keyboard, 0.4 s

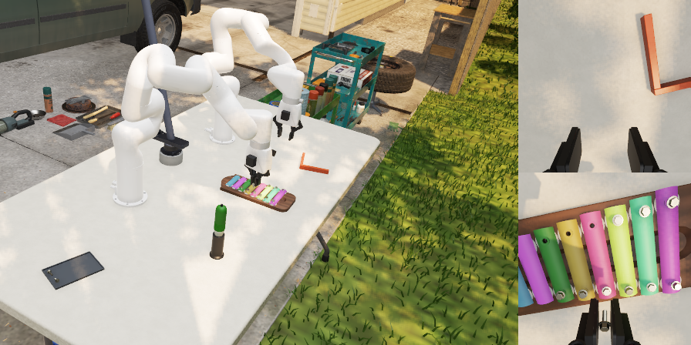R 102 920 1564, 3 100 3, 81 0 -59, 11. L 225 860 1884, 0 100 0, 91 0 -42, 45. Camera 1010, 6 49 87, 99 -12 0

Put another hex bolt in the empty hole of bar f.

R> d32 f10 w67 k5 q9 j3 x4
